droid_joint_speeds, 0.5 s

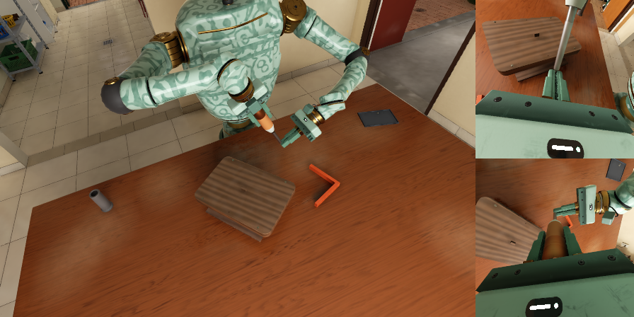R joints 106 38 -87 115 129 -83 101, 421 -48 311, 0 42 -91, 0 91 42, 34. L joints 54 45 -67 110 113 -50 144, 422 29 165, 0 -86 -50, -100 0 0, 2. Torso joints 317. Base. Camera 988 -296 840, -64 17 -75, 37 92 -11

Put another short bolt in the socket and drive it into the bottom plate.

[0.00, 0.00, 0.00, 0.00, 0.00, 0.00, 0.00, 0.78, 0.00, 0.01, 0.00, 0.02, -0.01, 0.00, 0.02, 0.96, 0.000, 0.000, 0.000, 0.000]
